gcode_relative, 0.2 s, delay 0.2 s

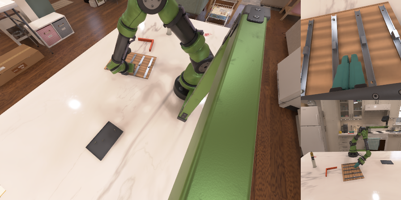R 377 26 28, 16 -72 -68, -98 -21 0, 5. Camera 12 442 530, 24 -44 -87, -88 -48 0

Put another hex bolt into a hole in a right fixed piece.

G91 G1 X0.0 Y0.0 Z0.0 A0.0 B0.0 C0.0 S20.0
